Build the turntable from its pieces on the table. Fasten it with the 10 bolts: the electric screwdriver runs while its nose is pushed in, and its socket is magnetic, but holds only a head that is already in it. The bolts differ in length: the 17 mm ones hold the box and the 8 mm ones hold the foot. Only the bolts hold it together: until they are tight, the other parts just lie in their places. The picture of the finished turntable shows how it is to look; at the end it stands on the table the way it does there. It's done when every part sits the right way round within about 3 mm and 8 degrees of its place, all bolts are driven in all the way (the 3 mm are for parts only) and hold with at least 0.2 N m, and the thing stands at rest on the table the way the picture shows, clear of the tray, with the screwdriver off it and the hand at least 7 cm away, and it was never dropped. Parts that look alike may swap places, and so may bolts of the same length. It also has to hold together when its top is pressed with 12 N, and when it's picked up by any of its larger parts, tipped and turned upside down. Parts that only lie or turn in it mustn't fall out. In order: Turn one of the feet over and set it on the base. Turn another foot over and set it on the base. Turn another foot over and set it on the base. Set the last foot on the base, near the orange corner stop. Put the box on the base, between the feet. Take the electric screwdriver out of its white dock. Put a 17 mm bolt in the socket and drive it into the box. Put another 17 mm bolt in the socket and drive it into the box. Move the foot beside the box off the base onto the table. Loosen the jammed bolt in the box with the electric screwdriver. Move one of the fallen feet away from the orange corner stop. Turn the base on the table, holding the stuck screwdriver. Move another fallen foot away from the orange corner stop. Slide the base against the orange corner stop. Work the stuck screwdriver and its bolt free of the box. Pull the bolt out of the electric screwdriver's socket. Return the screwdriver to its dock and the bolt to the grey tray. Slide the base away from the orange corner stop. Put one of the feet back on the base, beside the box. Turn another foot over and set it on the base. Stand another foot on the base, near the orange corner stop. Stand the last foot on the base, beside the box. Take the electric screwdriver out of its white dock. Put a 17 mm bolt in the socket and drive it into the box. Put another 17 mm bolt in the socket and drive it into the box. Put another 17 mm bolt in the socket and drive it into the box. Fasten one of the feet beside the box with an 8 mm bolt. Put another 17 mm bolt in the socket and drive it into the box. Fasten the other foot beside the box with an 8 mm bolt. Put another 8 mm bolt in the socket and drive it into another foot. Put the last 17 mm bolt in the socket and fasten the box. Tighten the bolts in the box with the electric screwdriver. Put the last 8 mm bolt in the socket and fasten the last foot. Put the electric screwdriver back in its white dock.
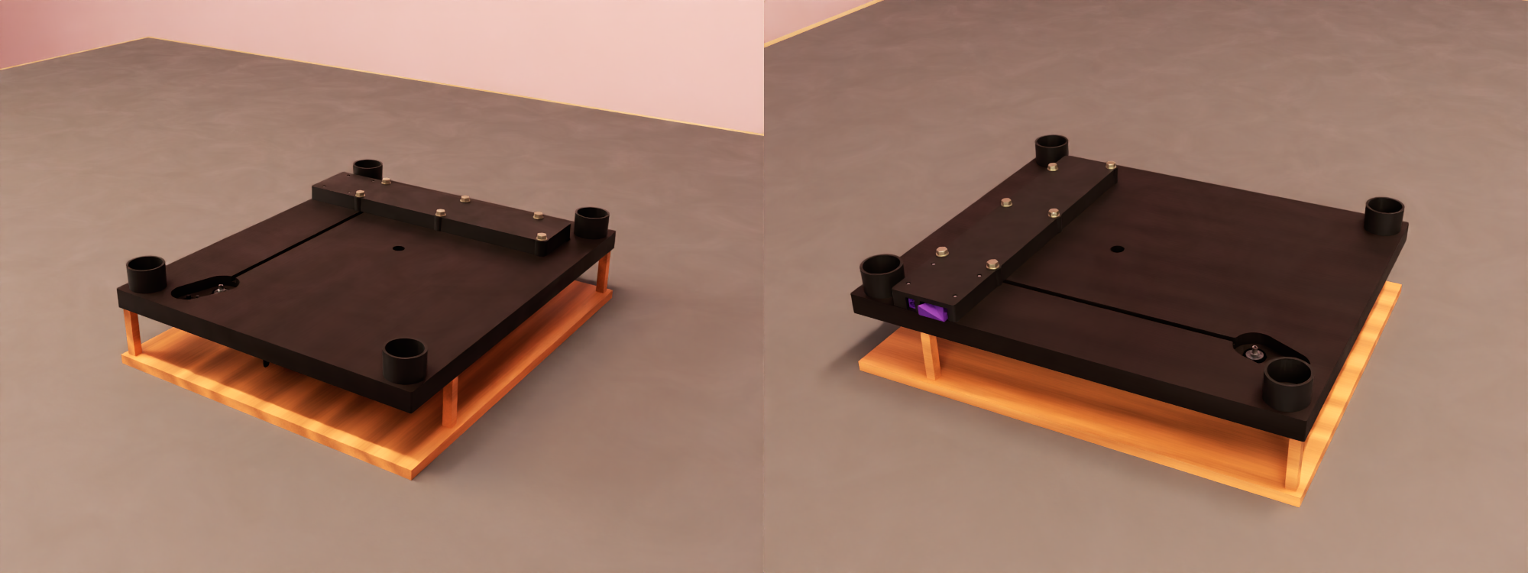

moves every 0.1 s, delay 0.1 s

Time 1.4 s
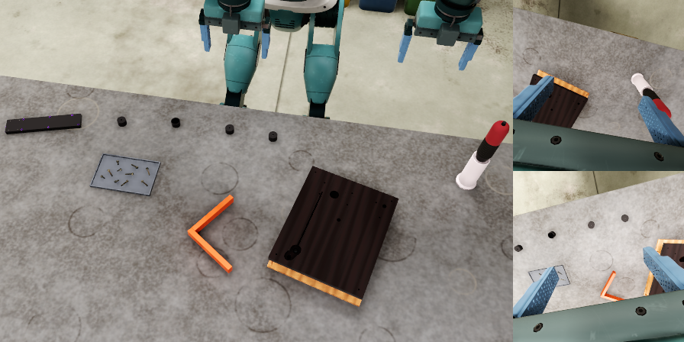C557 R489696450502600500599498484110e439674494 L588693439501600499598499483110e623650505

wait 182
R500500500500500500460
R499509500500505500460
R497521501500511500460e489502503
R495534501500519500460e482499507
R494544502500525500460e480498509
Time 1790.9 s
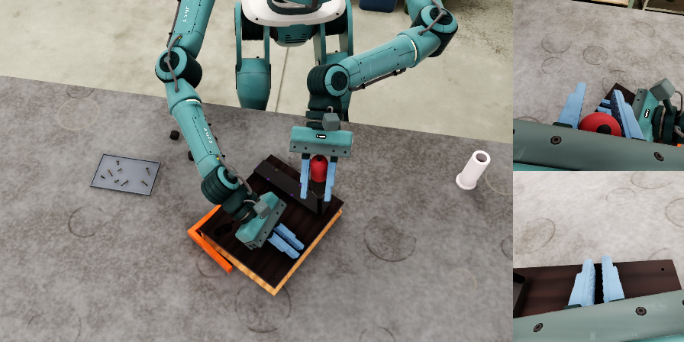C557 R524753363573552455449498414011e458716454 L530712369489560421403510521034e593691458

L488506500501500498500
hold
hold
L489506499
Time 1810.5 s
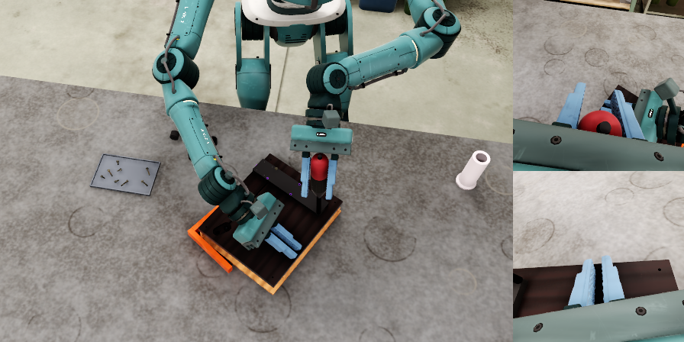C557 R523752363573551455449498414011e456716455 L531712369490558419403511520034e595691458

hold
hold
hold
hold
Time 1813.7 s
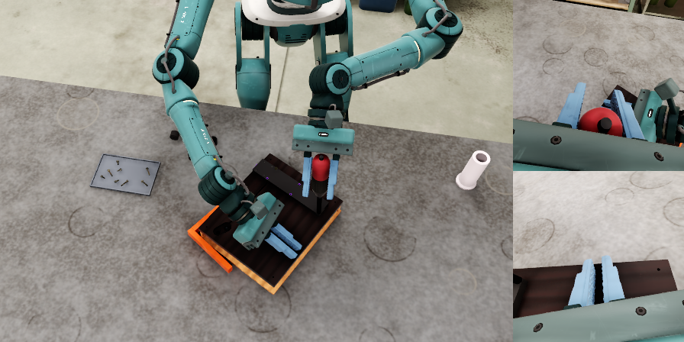C557 R522753363573551455449498414011e456716455 L531712369490558419403510520034e596691458

hold
hold
hold
hold
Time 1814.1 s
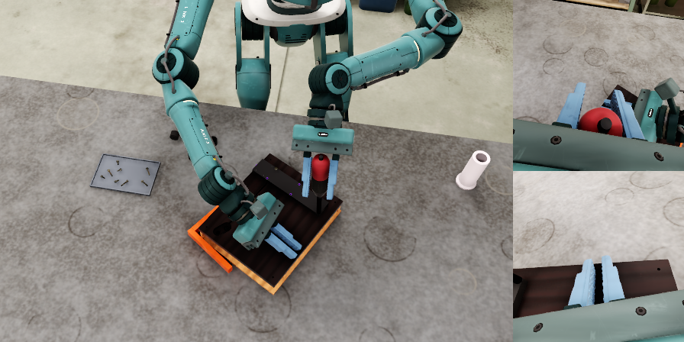C557 R523753363573551455449498414011e456716455 L531712369489558419403510520034e595691458

hold
hold
hold
hold
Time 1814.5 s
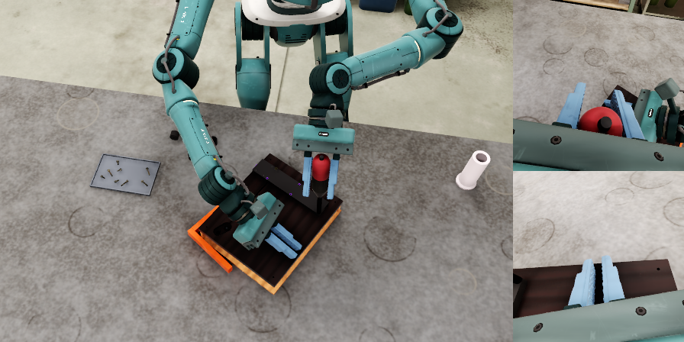C557 R523753363573552455449498414011e456716455 L531712370489558419403510520034e596691459

hold
L498501500
hold
hold
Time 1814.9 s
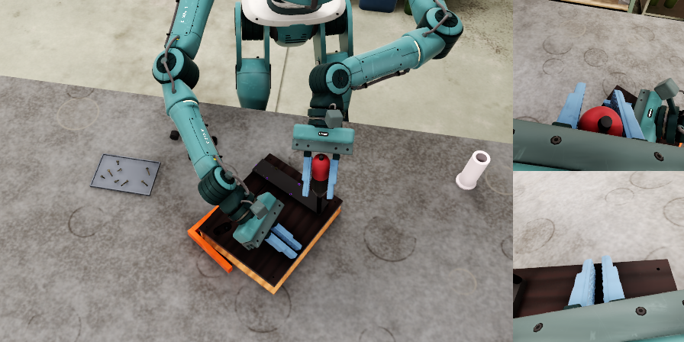C557 R522753363573551455449498414011e456716455 L531712370489558419402510520034e596691459

hold
hold
hold
hold
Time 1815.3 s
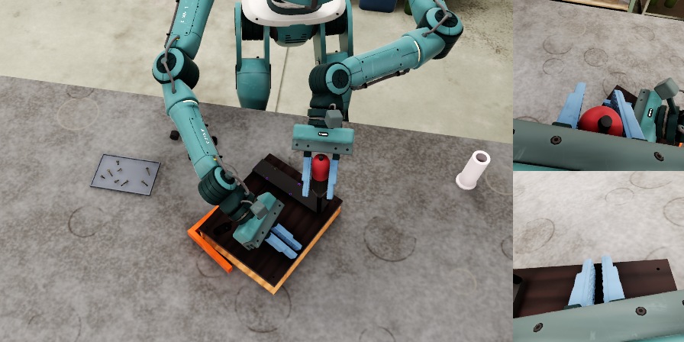C557 R523753363573552455449498414011e456716455 L531712370489558419403510520034e596691458

hold
hold
hold
hold
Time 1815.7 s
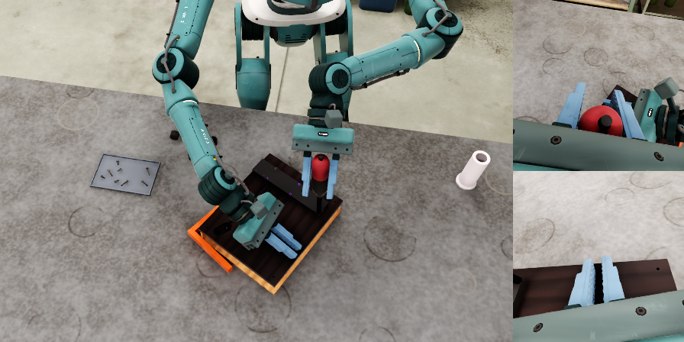C557 R522753363573552455449498414011e456716455 L531712370489558419403510520034e596691459

hold
hold
hold
hold
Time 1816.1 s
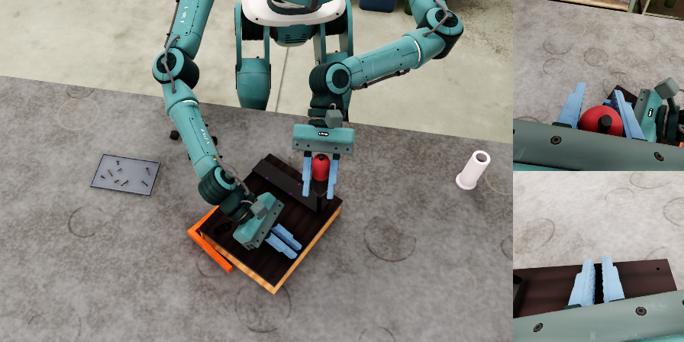C557 R523753363573552455449498414011e456716455 L531712370489558419403510520034e596691459

hold
hold
hold
hold
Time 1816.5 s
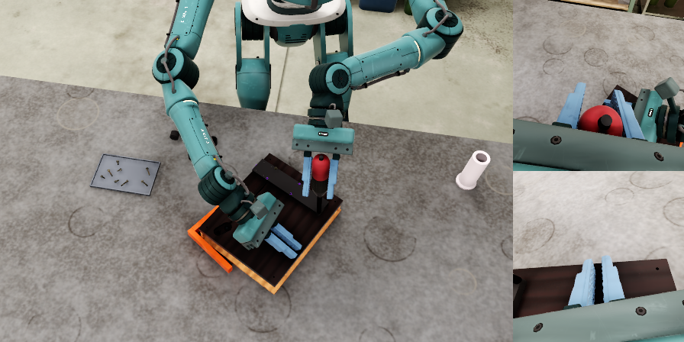C557 R522753363573552455449498414011e456716455 L531712370489558419403510520034e596691458

hold
hold
hold
hold
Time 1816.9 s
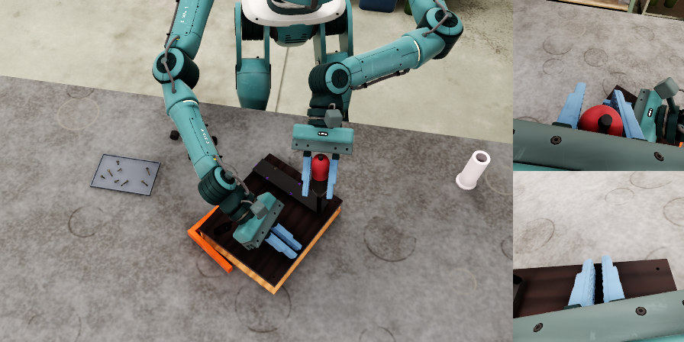C557 R523753363573552455449498414011e456716455 L531712370489558419403510520034e596691459

hold
hold
hold
hold
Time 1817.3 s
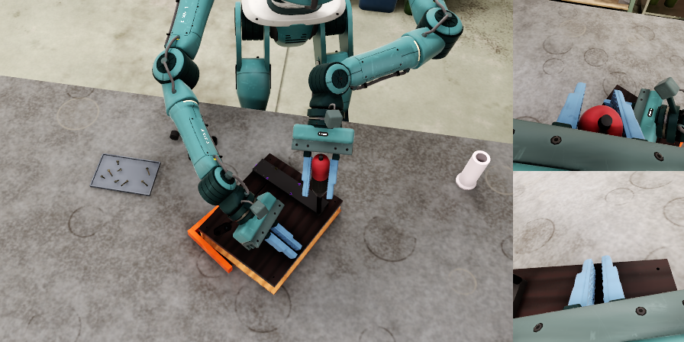C557 R523753363573551455449498414011e456716455 L531712370489558419403510520034e596691459

hold
L498501499
L498500499
hold
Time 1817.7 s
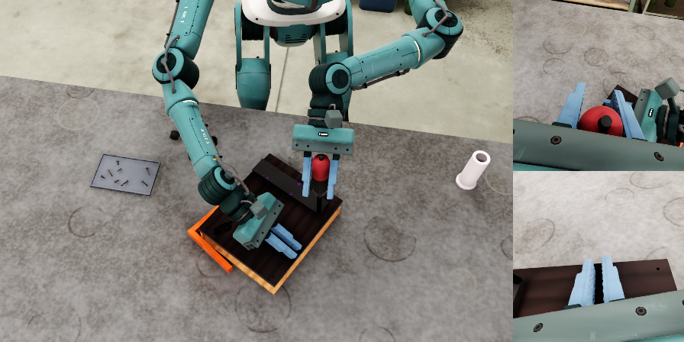C557 R523753363573551455449498414011e456716455 L531712370489558419403510520034e596691459

hold
hold
hold
hold
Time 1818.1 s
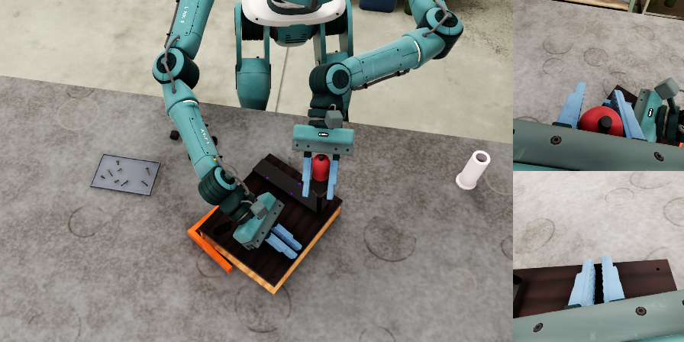C557 R523753363573552455449498414011e456716455 L531712370489558419403510520034e596691458

R499499500
R498494500
R496491503501500501500
R493491509501500503500
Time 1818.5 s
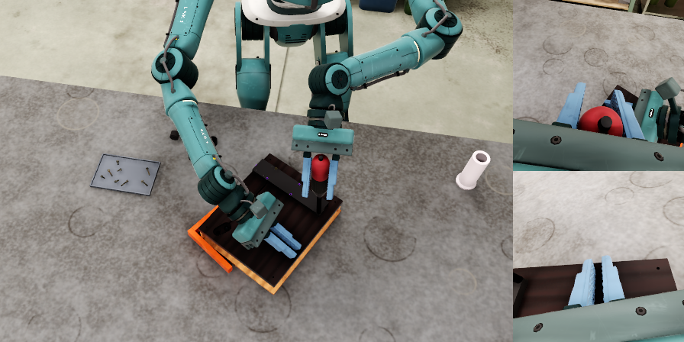C557 R522751363573552456449498414011e454715455 L531712369489558419403510520034e596691458

R490494515502500505500
R488497518503500505500
R487500520503500505500
R486501520504500505500
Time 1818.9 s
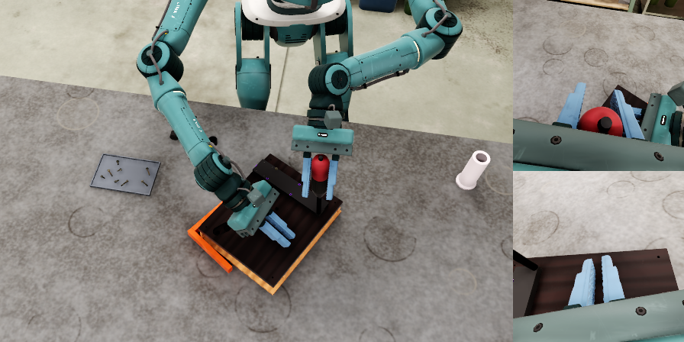C557 R518749370569559457449498414011e444712458 L531712369489558419403510520034e596691458

R486501521504500506500
R488500520503499506500
R488500520503499505500
R487501520504500505500
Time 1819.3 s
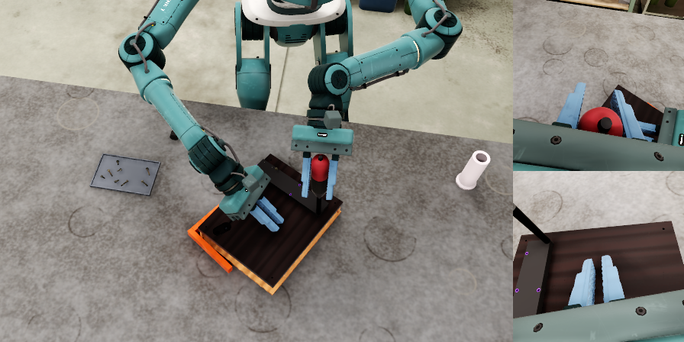C557 R512750379563567461449498414011e435708462 L531712369489558419403510520034e596691458

R490504514503500504500
R496508507 L499501501
R499510502
R500508500500500501500 L498500501
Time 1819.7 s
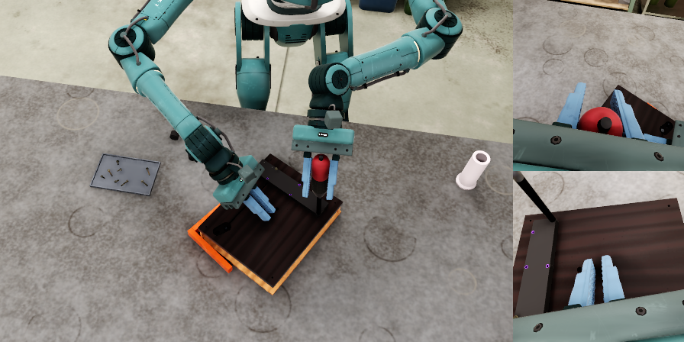C557 R509752384560571463449498414011e432708464 L531712369489558419403510520034e596691458

R500507500
R500508500
R499511500
R499514500
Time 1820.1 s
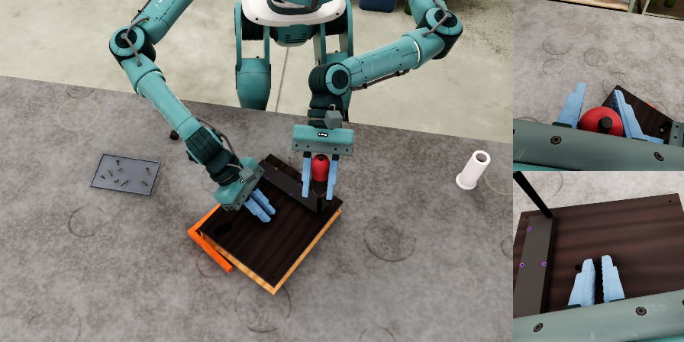C557 R509753384560571462449497414011e433708463 L531712369489558419403510520034e596691458

R499515500
hold
hold
hold
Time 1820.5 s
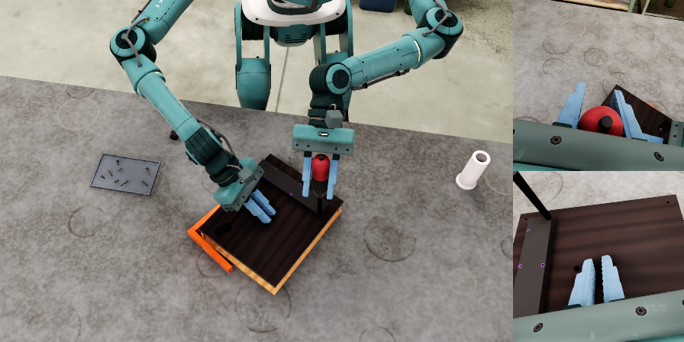C557 R509753383561569462449497414011e433709464 L531712370489558419402509520034e596691459

hold
hold
hold
hold
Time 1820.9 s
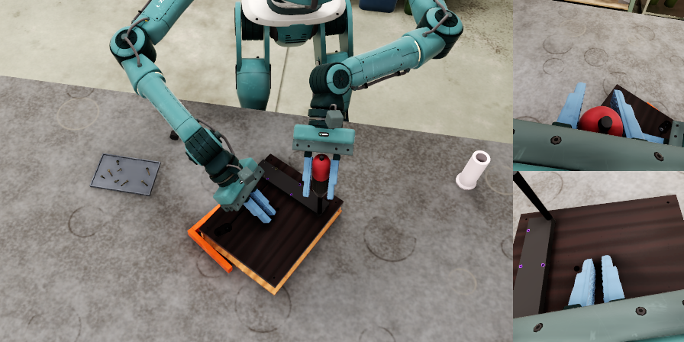C557 R509753383561569461449497414011e433709464 L531712370489558419403510520034e596691459

hold
hold
hold
L498500500
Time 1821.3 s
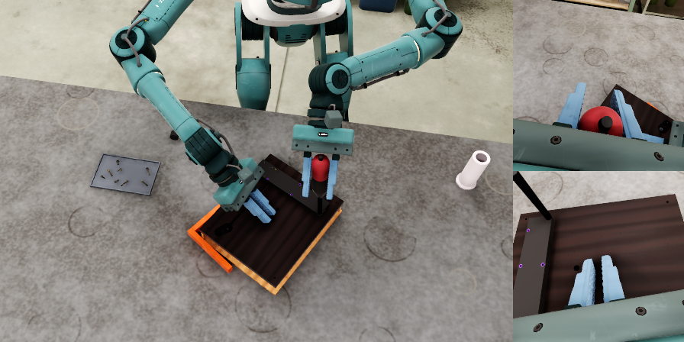C557 R509753383561569461449497414011e432709464 L531712369489558419403510520034e595691458

hold
hold
hold
hold
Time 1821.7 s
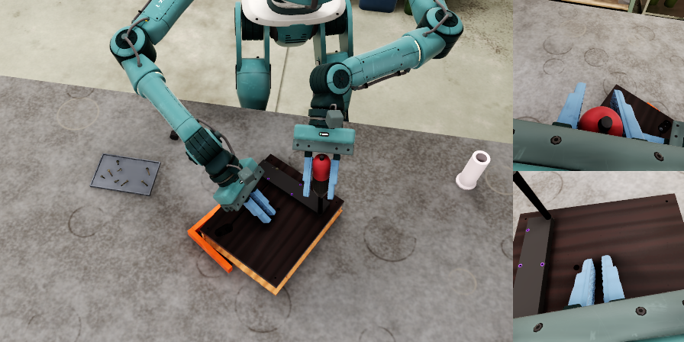C557 R509753383561569462449497414011e433709464 L531712370489558419403510520034e596691458

hold
hold
hold
hold
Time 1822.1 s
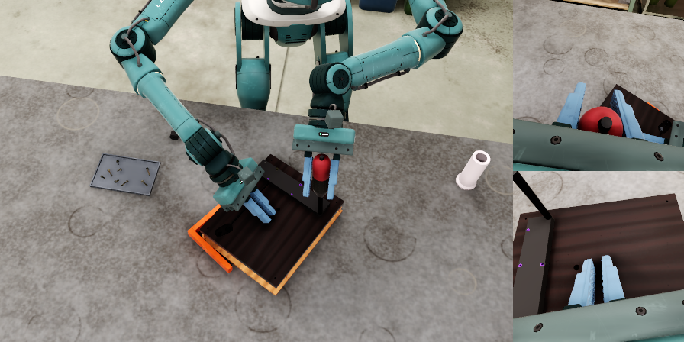C557 R509753383561569462449497414011e433709464 L531712369489558419403510520034e596691459

hold
hold
hold
hold
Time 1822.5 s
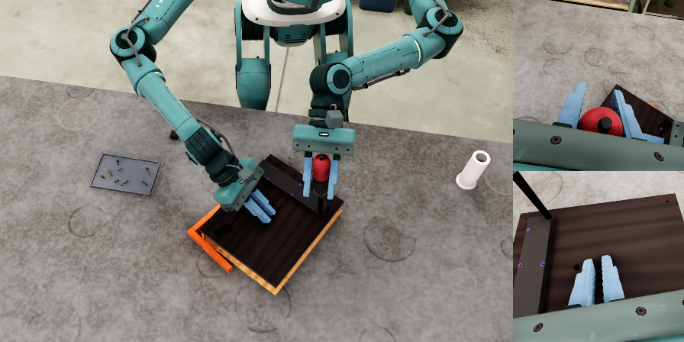C557 R509753383561569462449497414011e433709464 L531712369489558419403510520034e596691458

hold
hold
hold
hold
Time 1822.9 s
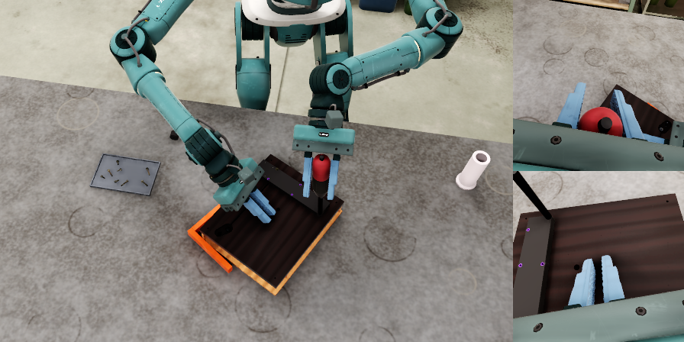C557 R509753383561569461449497414011e433709464 L531712369489558419403510520034e596691458

hold
L497501500500500499519
hold
hold
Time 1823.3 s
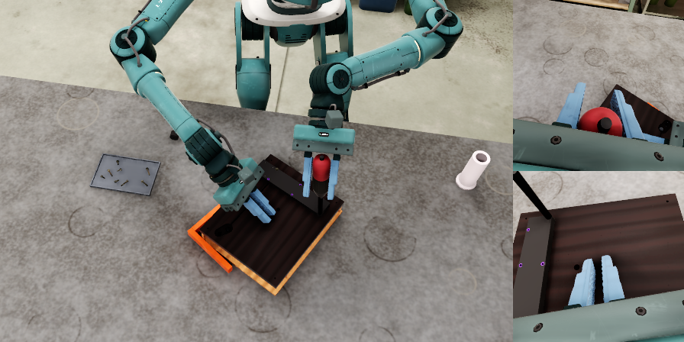C557 R509753383561569461449497414011e433709464 L531712370489558419403510521044e595691458

hold
hold
hold
hold
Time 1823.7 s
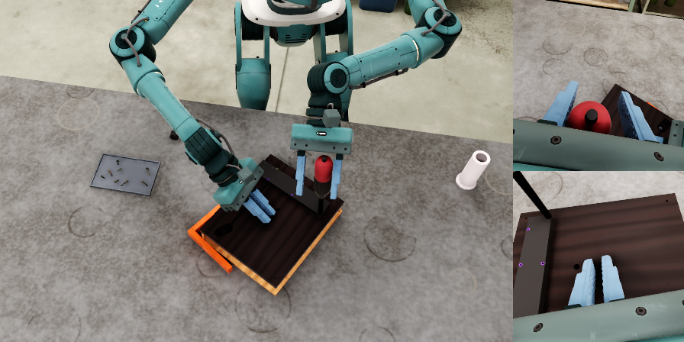C557 R509753383561569461449497414011e433709464 L530712370490558419403511520053e595691458

hold
hold
hold
hold
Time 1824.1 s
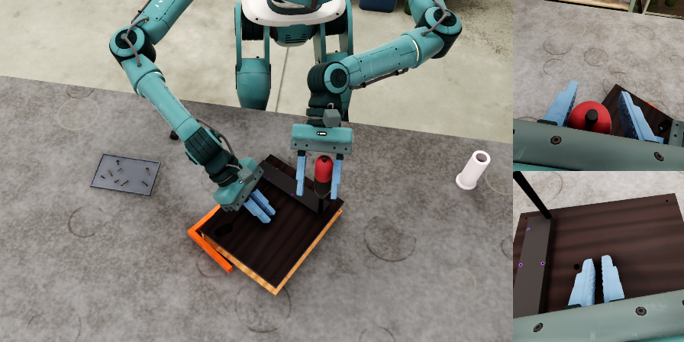C557 R509753383561569461449497414011e433709464 L530712370490558419403511520053e595691458

hold
L499503502501500500500
L499503506503501500500
L500503509504501499500
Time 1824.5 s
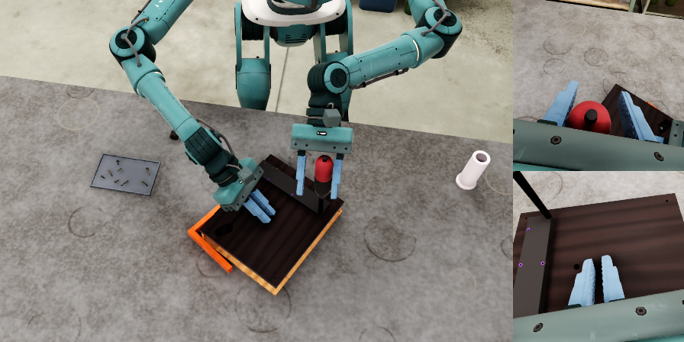C557 R509753383561569461449497414011e433709464 L530712371489559420403511521053e596691459

L500503509504501499500
L499504509504501499500
L500504509504501499500
L499503506
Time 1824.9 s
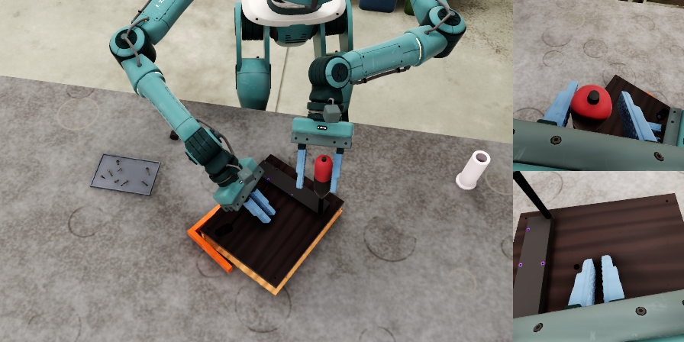C557 R509753383561569461449497414011e433709464 L531713375489563423403511523053e598691459

hold
hold
hold
hold
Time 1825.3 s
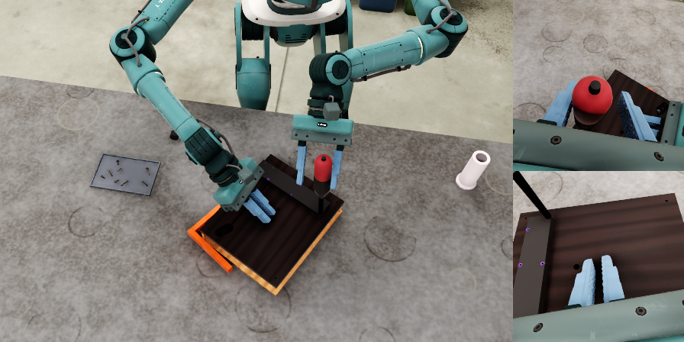C557 R509753383561569461449497414011e433709464 L531713376489564424403511523053e598691459

hold
hold
hold
hold
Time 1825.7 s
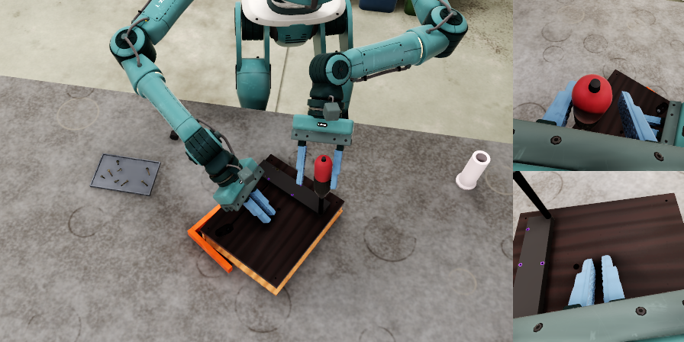C557 R509753383561569461449497414011e433709464 L531713376489564424403511523054e598691459

L499502497
L500505494501501501500
L501508492
L502509490
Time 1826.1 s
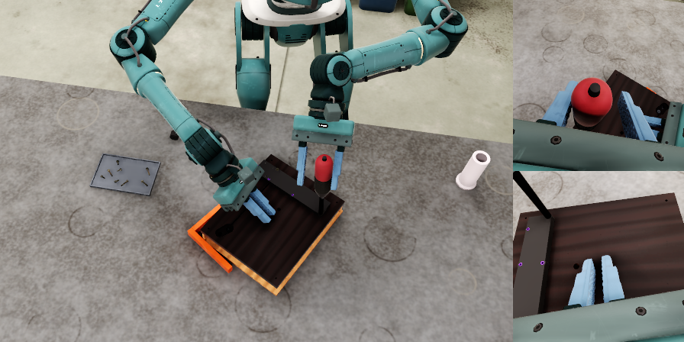C557 R509753384561569461449497414011e433709464 L531713376488564424403510524053e598691459

L502506492501500500500
L502504495
hold
hold
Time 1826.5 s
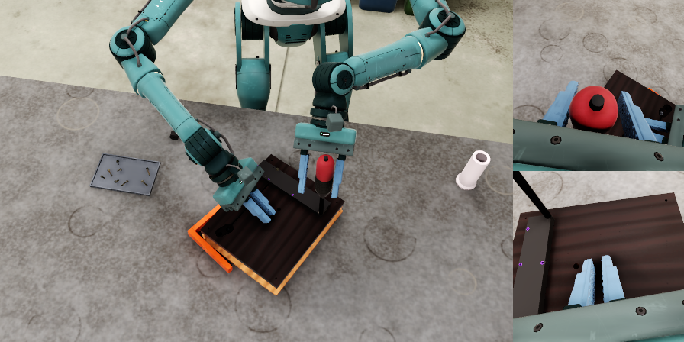C557 R509753384561569461449497414011e433709464 L532716373488565425403509524053e597692459

L500501499500500500460
L500501499500500500460
L500502498500499500460
hold
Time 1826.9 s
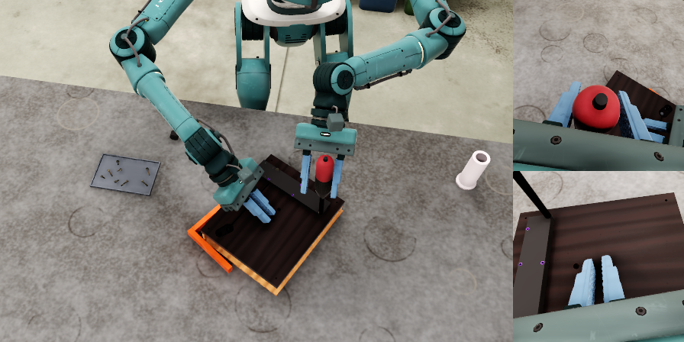C557 R509753384561569461449497414011e433709464 L532716373488565425403509524038e598692459

hold
hold
hold
hold
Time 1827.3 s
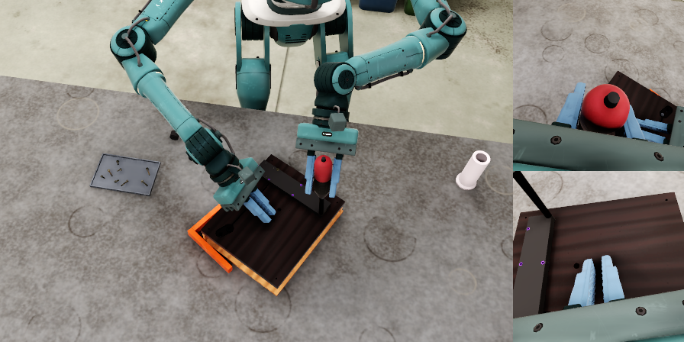C557 R509753384561569462449497414011e433709464 L533716373488565425403509523035e598692459

hold
hold
hold
hold
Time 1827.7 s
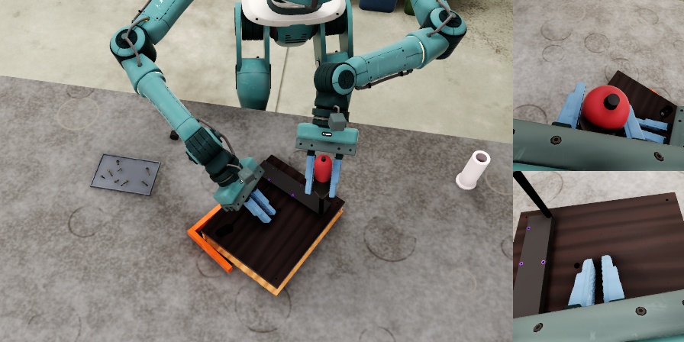C557 R509753384561569462449497414011e433709464 L532716373488565425403509523034e598692459

L497501499
hold
L497502498
L497501499500501500500
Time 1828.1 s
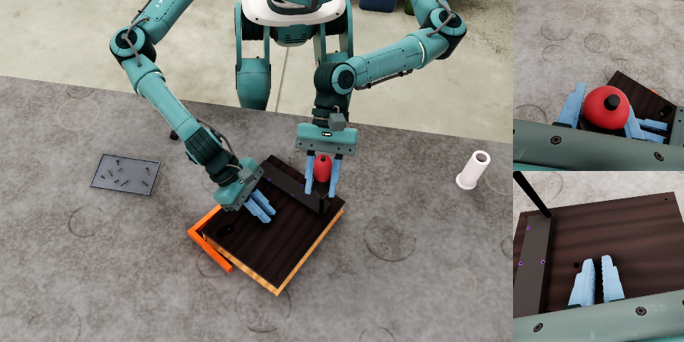C557 R509753384561569462449497414011e433709464 L533716373488565425403509523034e598692459

hold
hold
hold
L497502499
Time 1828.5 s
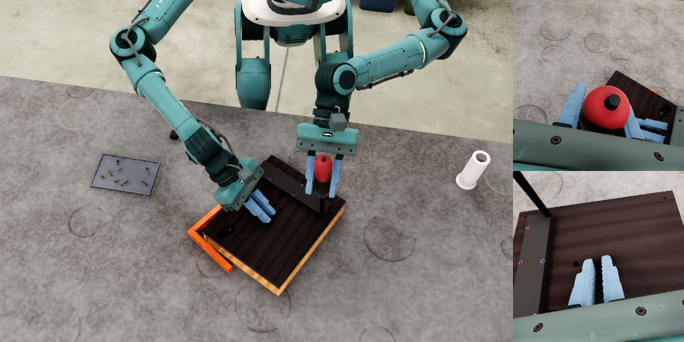C557 R509753384561569462449497414011e433709464 L533715373488565425403509523034e599692459

L495502499
hold
hold
hold
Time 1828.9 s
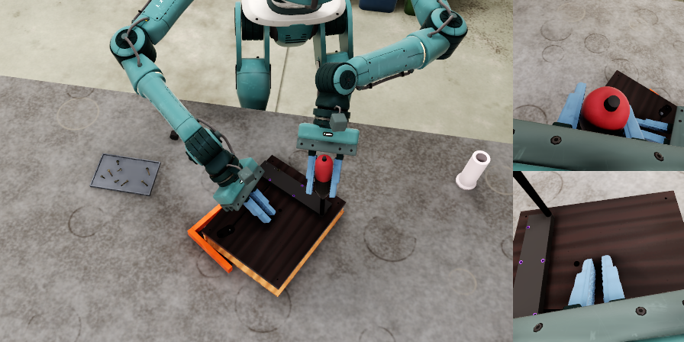C557 R509753384561569462449497414011e433709464 L533716373487565425403509524034e598692459

hold
hold
hold
hold
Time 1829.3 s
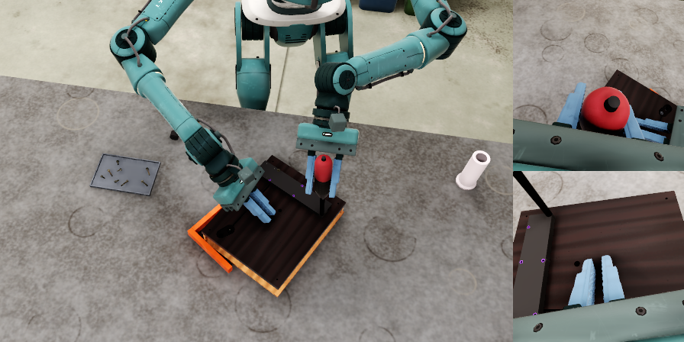C557 R509753384561569462449497414011e433709464 L533716373488565425403509524034e598692459

hold
hold
hold
hold
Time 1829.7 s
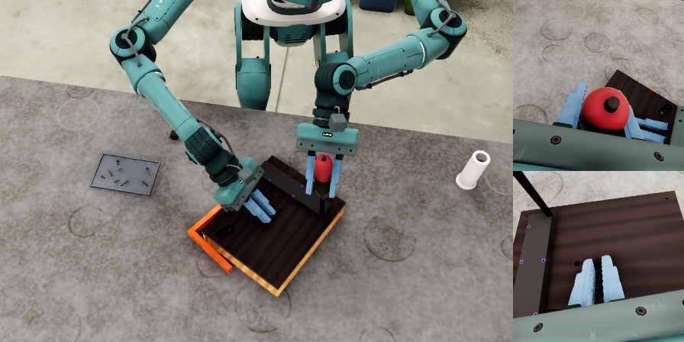C557 R509753384561569462449497414011e433709464 L533716373488565425403509524034e598692459

hold
hold
hold
hold
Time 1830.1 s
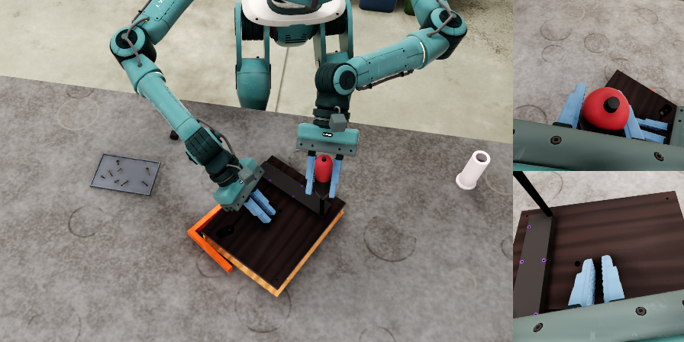C557 R509753383561569462449497414011e433709464 L533716373487566426403509524034e598692459

hold
hold
hold
hold
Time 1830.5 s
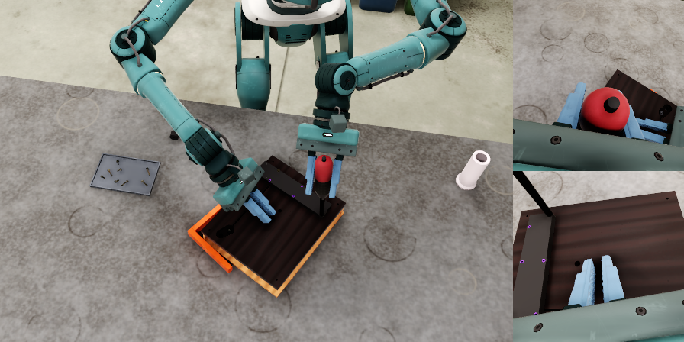C557 R509753383561569462449497414011e433709464 L533716373488566426403509524034e598692459

hold
hold
hold
hold
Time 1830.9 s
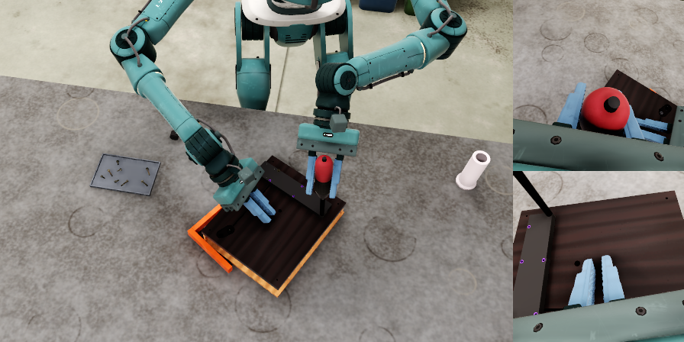C557 R509753383561569462449497414011e433709464 L533716373487565425403508524034e598692459

hold
hold
hold
hold
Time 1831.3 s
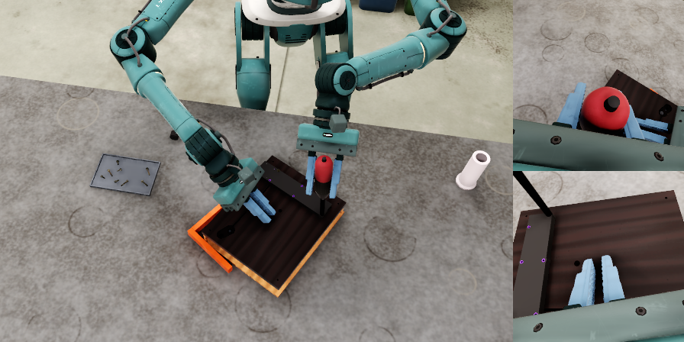C557 R509753383561569462449497414011e433709464 L533716373488566426403509524034e598692459

hold
hold
hold
hold
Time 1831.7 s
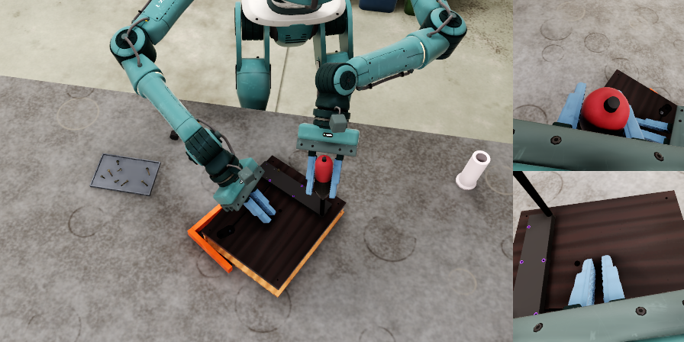C557 R509753383561569462449497414011e433709464 L533716373488566426403509524034e598692459

hold
hold
hold
hold
